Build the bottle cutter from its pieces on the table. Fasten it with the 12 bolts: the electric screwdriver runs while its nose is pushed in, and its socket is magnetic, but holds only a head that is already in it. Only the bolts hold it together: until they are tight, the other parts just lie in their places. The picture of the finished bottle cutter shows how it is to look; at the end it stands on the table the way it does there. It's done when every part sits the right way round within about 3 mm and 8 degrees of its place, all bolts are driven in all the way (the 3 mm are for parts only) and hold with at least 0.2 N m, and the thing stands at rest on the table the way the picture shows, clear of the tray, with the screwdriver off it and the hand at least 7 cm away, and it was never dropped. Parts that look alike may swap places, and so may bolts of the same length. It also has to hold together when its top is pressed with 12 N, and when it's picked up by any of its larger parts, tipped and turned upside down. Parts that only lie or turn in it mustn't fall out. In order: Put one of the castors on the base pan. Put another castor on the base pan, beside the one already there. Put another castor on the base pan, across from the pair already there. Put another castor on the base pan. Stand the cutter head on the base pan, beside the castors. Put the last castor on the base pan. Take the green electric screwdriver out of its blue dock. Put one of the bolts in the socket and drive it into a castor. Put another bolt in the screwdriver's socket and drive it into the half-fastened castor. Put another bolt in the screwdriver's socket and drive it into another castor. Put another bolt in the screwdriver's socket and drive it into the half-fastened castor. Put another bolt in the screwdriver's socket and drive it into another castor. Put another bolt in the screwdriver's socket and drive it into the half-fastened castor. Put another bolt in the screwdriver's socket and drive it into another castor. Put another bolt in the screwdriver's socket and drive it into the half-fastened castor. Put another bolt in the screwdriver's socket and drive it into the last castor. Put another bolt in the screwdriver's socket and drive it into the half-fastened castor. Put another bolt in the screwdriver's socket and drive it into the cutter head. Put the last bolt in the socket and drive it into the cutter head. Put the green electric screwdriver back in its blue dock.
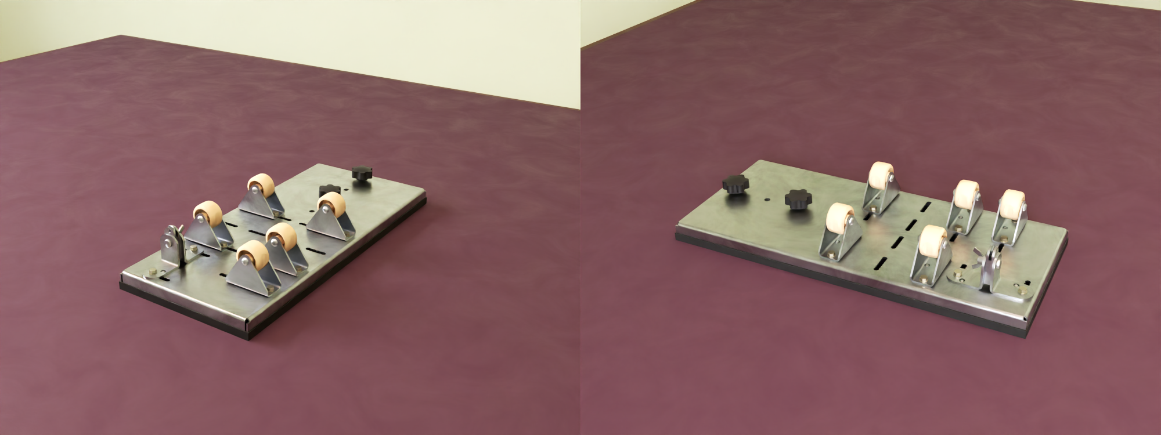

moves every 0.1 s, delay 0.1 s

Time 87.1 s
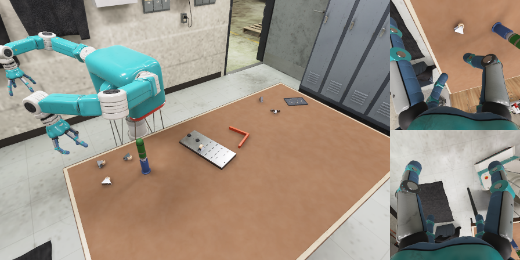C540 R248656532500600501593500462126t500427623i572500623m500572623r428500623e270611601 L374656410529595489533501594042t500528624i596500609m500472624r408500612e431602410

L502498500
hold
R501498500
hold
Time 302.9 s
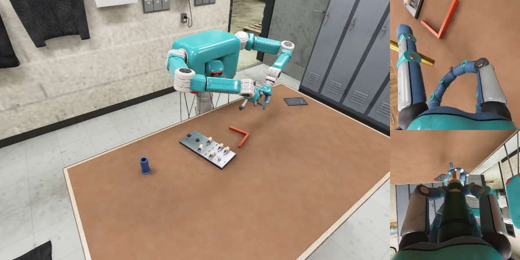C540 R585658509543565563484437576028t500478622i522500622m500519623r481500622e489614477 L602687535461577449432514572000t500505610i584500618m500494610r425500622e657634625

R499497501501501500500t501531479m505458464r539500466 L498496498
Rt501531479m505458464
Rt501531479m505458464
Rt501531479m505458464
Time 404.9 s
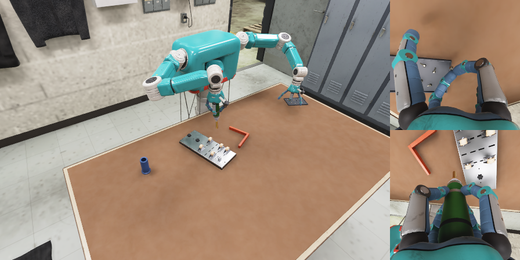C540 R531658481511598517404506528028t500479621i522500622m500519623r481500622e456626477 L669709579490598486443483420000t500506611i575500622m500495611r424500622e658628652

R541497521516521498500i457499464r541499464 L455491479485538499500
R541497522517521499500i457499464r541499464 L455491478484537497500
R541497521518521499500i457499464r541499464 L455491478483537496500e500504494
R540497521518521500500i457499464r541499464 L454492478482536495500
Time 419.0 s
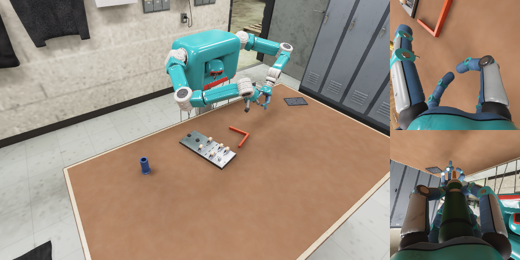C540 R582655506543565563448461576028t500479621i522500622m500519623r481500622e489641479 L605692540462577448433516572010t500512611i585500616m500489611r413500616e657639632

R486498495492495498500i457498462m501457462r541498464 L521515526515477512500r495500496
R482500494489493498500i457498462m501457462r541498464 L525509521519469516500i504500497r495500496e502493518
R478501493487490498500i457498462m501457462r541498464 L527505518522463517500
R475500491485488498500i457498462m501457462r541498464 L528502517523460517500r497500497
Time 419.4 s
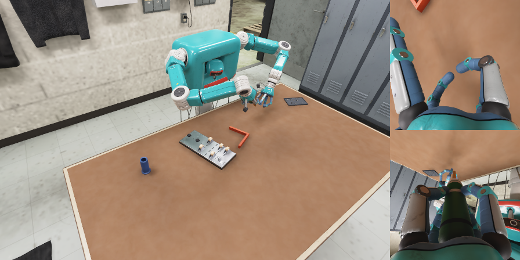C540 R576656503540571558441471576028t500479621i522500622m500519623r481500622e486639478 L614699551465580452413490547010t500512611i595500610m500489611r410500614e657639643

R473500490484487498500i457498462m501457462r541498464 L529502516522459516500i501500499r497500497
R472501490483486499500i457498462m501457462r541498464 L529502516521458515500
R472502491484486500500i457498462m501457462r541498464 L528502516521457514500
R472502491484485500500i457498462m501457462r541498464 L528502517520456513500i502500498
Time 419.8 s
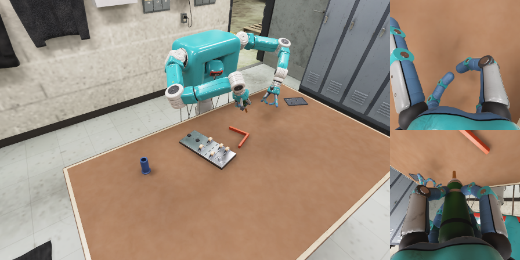C540 R565658498532583547427490567028t500479621i522500622m500519623r481500622e479635476 L627701558471587460410461481010t500512611i595500610m500489611r410500614e658636648

R472502490485485500500i457498462m501457462r541498464 L529502517519455512500
R473501491486485501500i457498462m501457462r541498464 L528503517518455511500e500491506
R473501491486484502500i457498462m501457462r541498464e486494500 L528503516517454510500
R473501491486483503500i457498462m501457462r541498464 L529502517516453508500
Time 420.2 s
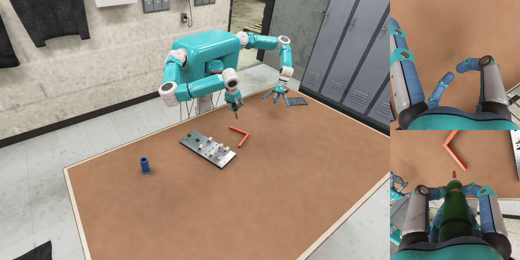C540 R553660494522592533414503550028t500479621i522500622m500519623r481500622e471631476 L639703566477593470451462421010t500512611i595500610m500488611r410500614e658633651

R472502491486483503500i457498462m501457462r541498464 L529503517516453507500
R473502491487483503500i457498462m501457462r541498464 L528503516515453506500
R473502491488483504500i457498462m501457462r541498464 L528503516514452505500
R474501491488484505500i457498462m501457462r541498464 L529503516513452504500
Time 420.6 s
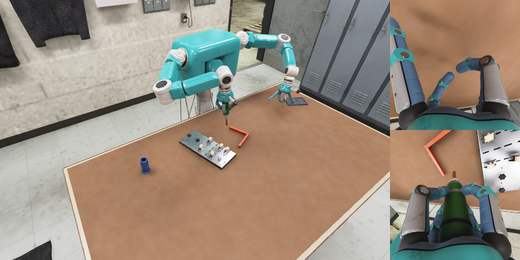C540 R541662489512598517404507525028t500479621i522500622m500519623r481500622e465629476 L652706573485597479520482404010t500512611i595500610m500488611r410500614e658630653

R476501492489485505500i457498462m501457462r541498464 L529503516512452503500
R479501494492487505500i457498462m501457462r541498464 L528503516511452501500
R483500495493489505500i457498462m501457463r541498464 L528503517510451500500e501496499
R488500496495492503500i457498462m501457463r541498464e494494501 L528502516509452499500
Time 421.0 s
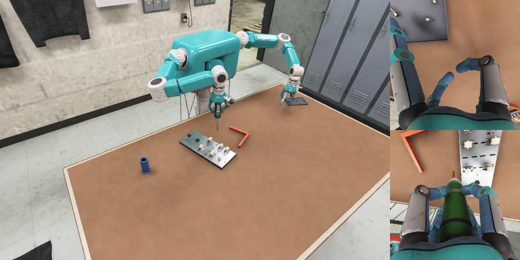C540 R530664485502600504400502502028t500479621i522500622m500519623r481500622e459626476 L665708580492599489580500440010t500512611i595500610m500488611r410500614e658630653

R492501498497495502500i457498462m501457463r541498464 L527502514508454498500
R496502500i457498462m501457462r541498464e496492501 L522502512506462497500
R498504501i457498462m501457462r541498464 L515504510505472498500
R500501500i457498462m501457462r541498464 L509504506503484498500
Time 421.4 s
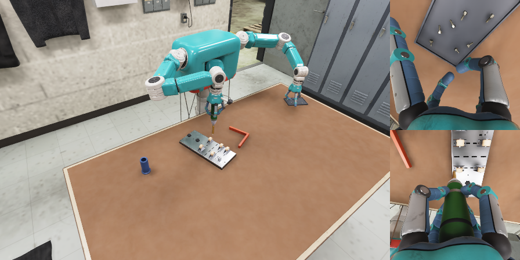C540 R527666483498600498400498494028t500479621i522500622m500519623r481500622e457624477 L677710586498600498600502501010t500512611i595500610m500488611r410500614e658629652

R499501501i457498462m501457462r541498464 L503506502501494499500
R500499501i457498462m501457462r541498464 L500504500
Ri457498462m501457462r541498464 L499503501
Ri457498462m501457462r541498464
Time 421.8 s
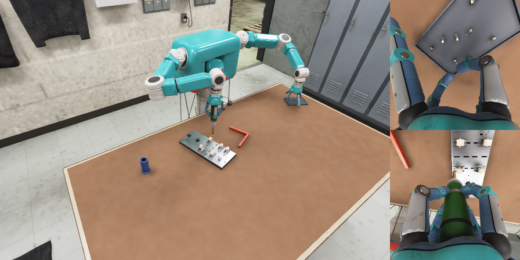C540 R527667483498600498400498494028t500479621i522500622m500519623r481500622e456624477 L679713588500600500599500516010t500512611i595500610m500488611r410500614e658630651

Ri457498462m501457463r541498464
Ri457498462m501457463r541498464
Ri457498462m501457462r541498464
Ri457498462m501457462r541498464
Ri457498462m501457463r541498464
Ri457498462m501457463r541498464
Ri457498462m501457463r541498464
Ri457498462m501457463r541498464
Ri457498462m501457463r541498464
Ri457498462m501457463r541498464
Ri457498462m501457463r541498464
Ri457498462m501457463r541498464
Ri457498462m501457463r541498464
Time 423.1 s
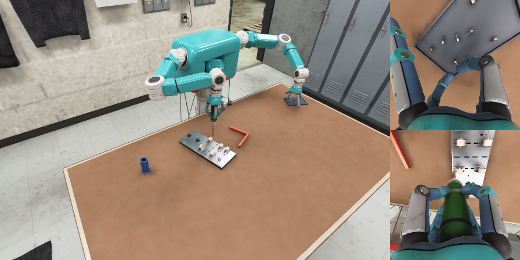C540 R527667483498600498400498494028t500479621i522500622m500519623r481500622e456624477 L679713588500600500599500516010t500512611i595500610m500488611r410500614e658630651

Ri457498462m501457463r541498464
R499499501i457498461m501457462r541498464
R498504500i457498461m501457462r541498464
R497509500i457498462m501457463r541498464
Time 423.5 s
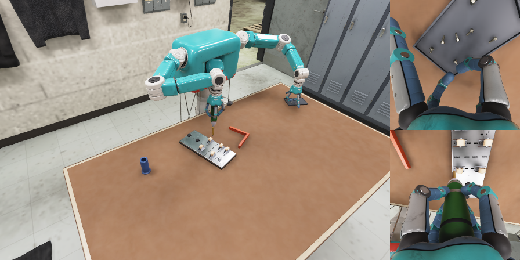C540 R527668483498600498400498494028t500479621i522500622m500519623r481500622e456624477 L679713588500600500599500516010t500512611i595500610m500488611r410500614e658630651

R497512500i457498462m501457463r541498464
R498512501i457498462m501457463r541498464
R500509501i457498461m501457462r541498464
R500505501i457498461m501457462r541498464
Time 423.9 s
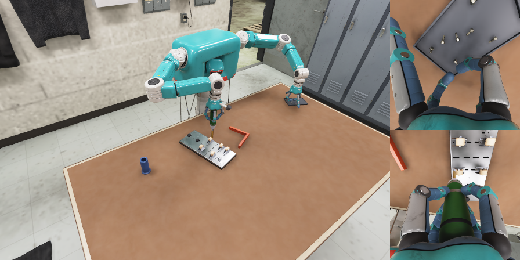C540 R526674483498600498400498494028t500479621i522500622m500519623r481500622e455627477 L679713588500600500599500516010t500512611i595500610m500488611r410500614e658630651

R500503501i457498461m501457462r541498464
R499501501i457498462m501457463r541498464
R499500501i457498462m501457463r541498464
Ri457498461m501457462r541497464
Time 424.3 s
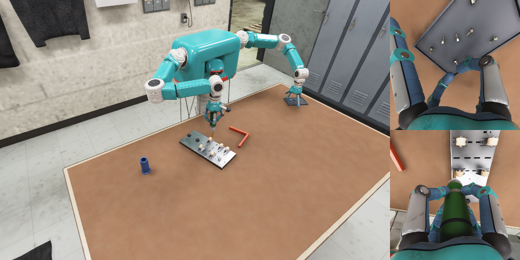C540 R526677483498600498400498494028t500479621i522500622m500519623r481500622e455629477 L679713588500600500599500516010t500512611i595500610m500488611r410500614e658630651

R500499501i457498461m501457462r541497464
R500499501i457498461m501457462r541497464
R499499501i457498462m501457463r541497465
R499499501i457498462m501457463r541497465
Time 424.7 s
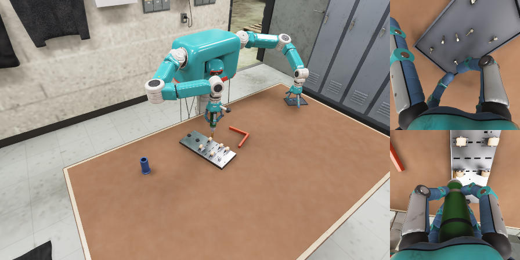C540 R526677483498600498400498494028t500479621i522500622m500519623r481500622e455629477 L679713588500600500599500516010t500512611i595500610m500488611r410500614e658630651

R499499501i457498461m501457462r541497464
Ri457498461m501457462r541497464
Ri457498461m501457462r541497464
Ri457498462m501457463r541497465
Ri457498462m501457463r541497465
R500498501i457498462m501457463r541497465
R500501501i457498461m501457462r541497464
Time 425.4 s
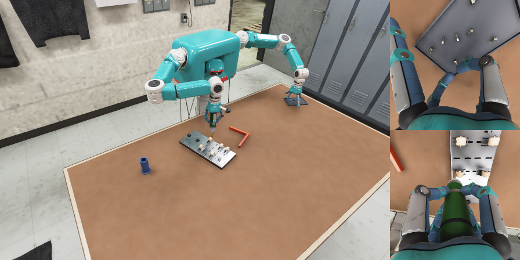C540 R526678483498600498400498494028t500479621i522500622m500519623r481500622e455629477 L679713588500600500599500516010t500512611i595500610m500488611r410500614e658630651

R499503501i457498461m501457462r541497464
R499504501i457498462m501457463r541497465
R499505501i457498462m501457463r541497464
Ri457498462m501457463r541497464
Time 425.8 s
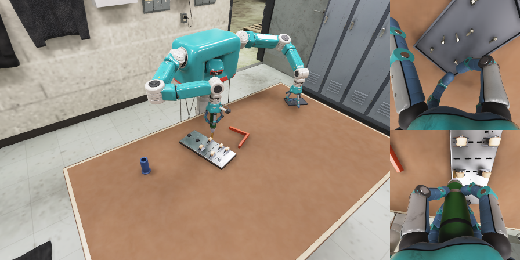C540 R526679483498600498400498494028t500479621i522500622m500519623r481500622e455630478 L679713588500600500599500516010t500512611i595500610m500488611r410500614e658630651

Ri457498462m501457463r541497465
R499503500i457498462m501457463r541497465
Ri457498461m501457462r541497464
R499504501i457498461m501457462r541497464
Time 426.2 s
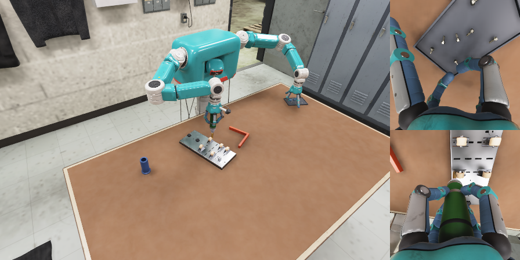C540 R526680483498600498400498494028t500479621i522500622m500520623r481500622e455630478 L679713588500600500599500516010t500512611i595500610m500488611r410500614e658630651

Ri457498461m501457462r541497464
Ri457498462m501457463r541497464
Ri457498462m501457463r541497464
R499504500i457498462m501457463r541497464
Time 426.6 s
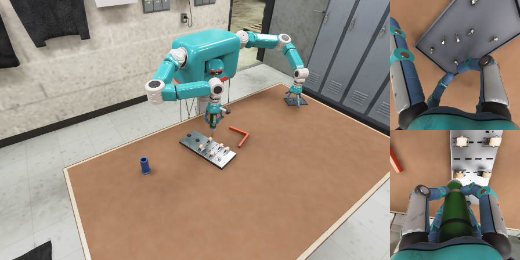C540 R526680483498600498400498494028t500479621i522500622m500520623r481500622e455630478 L679713588500600500599500516010t500512611i595500610m500488611r410500614e658630651

Ri457498462m501457463r541497464
R499504501i457498462m501457463r541497464
Ri457498462m501457463r541497464
Ri457498462m501457463r541497464
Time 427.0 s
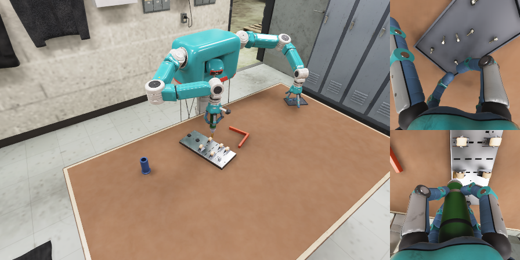C540 R526680483498600498400498494028t500479621i522500622m500520623r481500622e455630478 L679713588500600500599500516010t500512611i595500610m500488611r410500614e658630651

Ri457498462m501457463r541497464
R499505501i457498462m501457463r541497464
Ri457498462m501457463r541497464
R499504500i457498462m501457463r541497465
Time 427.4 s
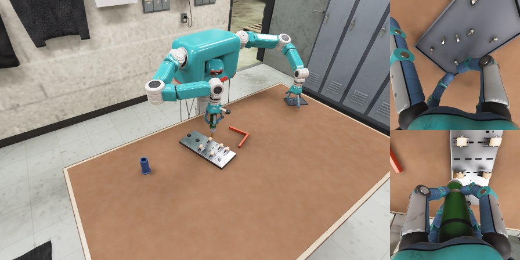C540 R526680483498600498400498494028t500479621i522500622m500520623r481500622e455631478 L679713588500600500599500516010t500512611i595500610m500488611r410500614e658630651

Ri457498462m501457463r541497465
Ri457498462m501457463r541497464
R499504501i457498462m501457463r541497464
Ri457498462m501457463r541497464
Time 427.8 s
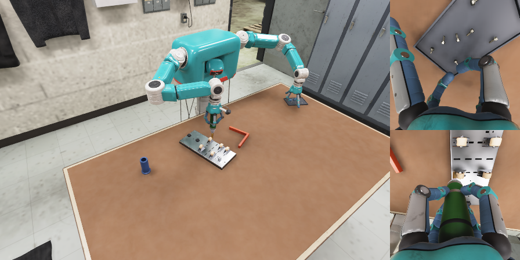C540 R526680483498600498400498494028t500479621i522500622m500520623r481500622e455631478 L679713588500600500599500516010t500512611i595500610m500488611r410500614e658630651

Ri457498462m501457463r541497465
Ri457498462m501457463r541497465
R499504501i457498462m501457463r541497464
Ri457498462m501457463r541497464
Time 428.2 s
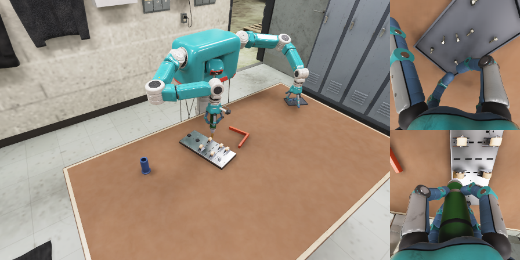C540 R526680483498600498400498494028t500479621i522500622m500520623r481500622e455631478 L679713588500600500599500516010t500512611i595500610m500488611r410500614e658630651

Ri457498462m501457463r541497464
R499505500i457498462m501457463r541497465
Ri457498462m501457463r541497465
R499504501i457498462m501457463r541497464
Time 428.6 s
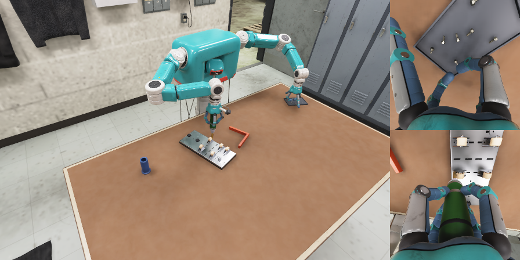C540 R526681483498600498400498494028t500479621i522500622m500520623r481500622e455631478 L679713588500600500599500516010t500512611i595500610m500488611r410500614e658630651

Ri457498462m501457463r541497464
Ri457498462m501457463r541497464
Ri457498462m501457463r541497464
R499504500i457498462m501457463r541497465
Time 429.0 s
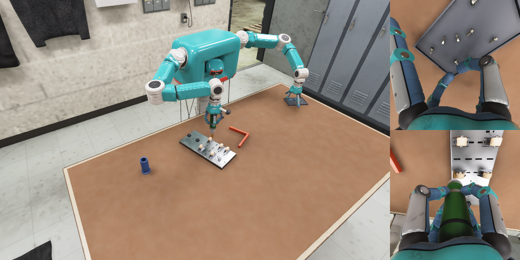C540 R526681483498600498400498494028t500479621i522500622m500520623r481500622e455631478 L679713588500600500599500516010t500512611i595500610m500488611r410500614e658630651

Ri457498462m501457463r541497465
Ri457498462m501457462r541497464
Rt500530480i457498462m501457463r541497465
Ri457498462m501457463r541497465
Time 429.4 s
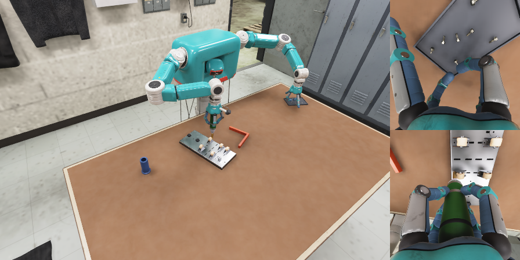C540 R526681483498600498400498493028t500479621i522500622m500520623r481500622e455631478 L679713588500600500599500516010t500512611i595500610m500488611r410500614e658630651

Rt500530479i457498462m501457463r541497464
Rt500531479i457497462m501457463r541497464e500514502
Ri457497462m501457463r541497465
Ri457497462m501457463r541497465
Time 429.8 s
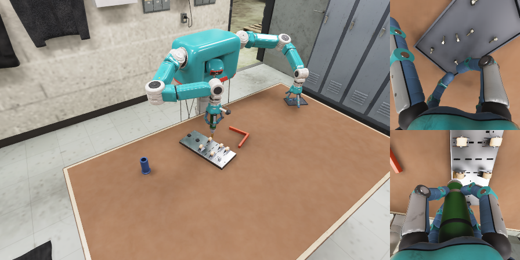C540 R526681483498600498400498494028t500479621i522500622m500520623r481500622e455633478 L679713588500600500599500516010t500512611i595500610m500488611r410500614e658630651

Rt500530480i457497462m501457463r541497465
Ri457497462m501457463r541497465
Rt500531479i457497462m501457463r541497465
Ri457497462m501457463r541497464
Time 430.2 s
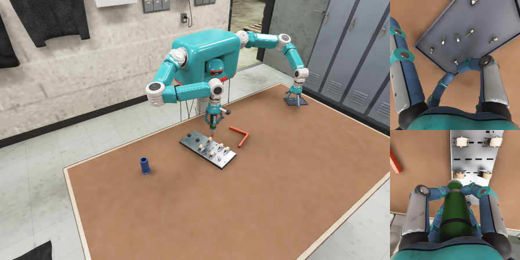C540 R526681483498600498400498494028t500479621i522500622m500520623r481500622e455634478 L679713588500600500599500516010t500512611i595500610m500488611r410500614e658630651

Ri457497462m501457463r541497464
Rt500530480i457497462m501457463r541497465
Ri457497462m501457463r541497465
Rt500531479i457497462m501457463r541497465
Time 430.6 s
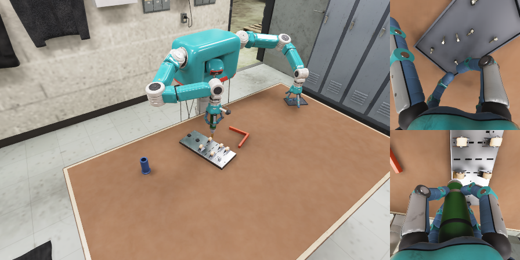C540 R526681483498600498400498494028t500479621i522500622m500520623r481500622e455634478 L679713588500600500599500516010t500512611i595500610m500488611r410500614e658630651

Ri457497462m501457463r541497465
Ri457497462m501457463r541497465
Ri457497462m501457463r541497465
Rt500530480i457497462m501457463r541497465
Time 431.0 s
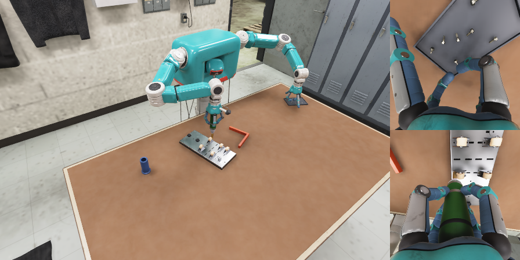C540 R526681483498600498400498494028t500479621i522500622m500520623r481500622e455634478 L679713588500600500599500516010t500512611i595500610m500488611r410500614e658630651

Ri457497462m501457463r541497465
Rt500531479i457497462m501457463r541497465
Ri457497462m501457463r541497465
Ri457497462m501457463r541497465
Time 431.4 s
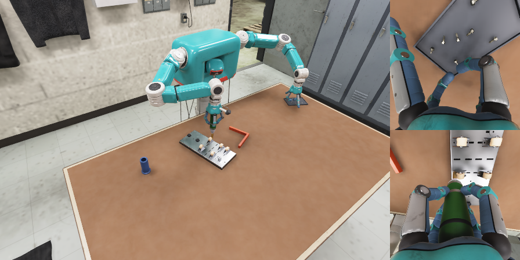C540 R526681483498600498400498494028t500479621i522500622m500520623r481500622e455634478 L679713588500600500599500516010t500512611i595500610m500488611r410500614e658630651

Rt500530480i457497462m501457463r541497465
Ri457497462m501457463r541497465
Rt500531479i457497462m501457463r541497465
Ri457497462m501457463r541497465
